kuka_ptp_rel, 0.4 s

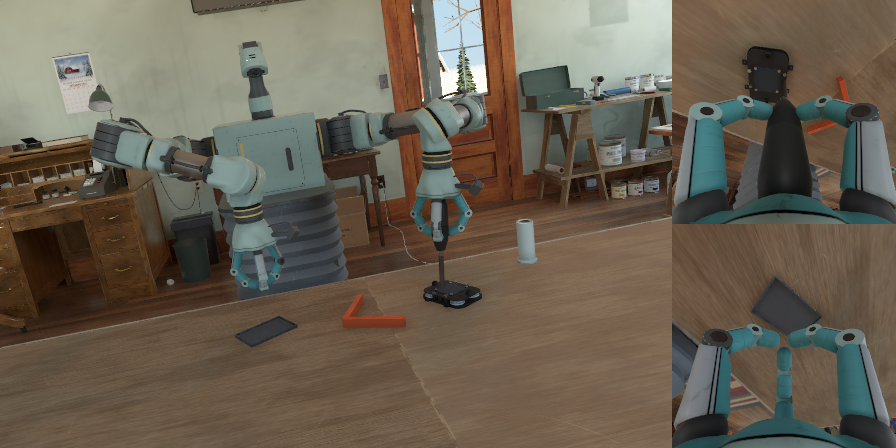R joints 107 18 -117 101 -100 79 -74, 479 -62 861, 0 -1 -100, 61 -79 1, 12, tips 0 -14 133, 12 7 133, -12 7 133. L joints 97 51 -93 90 -118 112 -22, 522 321 911, -4 -6 -100, 91 -41 -2, 30, tips 0 23 132, 20 -11 133, -20 -11 133. Torso joints 287. Base. Camera 1581 8 1247, -97 9 -24, 13 98 -15

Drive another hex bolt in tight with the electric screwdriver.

R: GRIP(11.8)
L: PTP_REL {A1 0.25, A2 -0.30, A3 -0.33, A4 0.68, A5 -0.67, A6 0.26, A7 0.80}
L: GRIP(15.4)
